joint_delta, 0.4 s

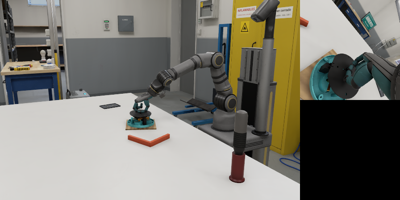R joints -4 15 0 95 -35 38 47, 574 -27 60, 4 -12 -99, 92 -38 8, 0, tips 15 32 90, 16 47 91, 6 38 53. Torso joints 310. Base. Camera 1073 1204 448, -40 -89 -23, -91 41 -1

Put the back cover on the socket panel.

R494506497496492505515501t501504498i501496498m500500500
